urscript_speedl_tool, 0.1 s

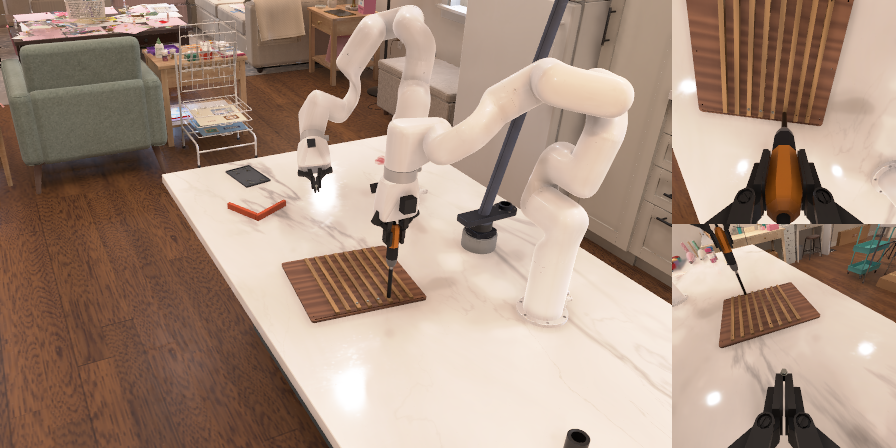R -39 853 1766, 10 51 -86, -99 12 -4, 2. L 158 783 1352, -2 100 -1, 89 2 46, 27. Camera 1740, 1 49 87, 100 -2 0

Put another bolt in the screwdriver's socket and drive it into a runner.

speedl(in_tool([0.041, -0.083, 0.083, 0.00, 0.48, -0.39]), a=5) # right
rq_move(255) # right
speedl(in_tool([0.000, 0.000, 0.000, 0.00, 0.00, 0.00]), a=5) # left
rq_move(252) # left
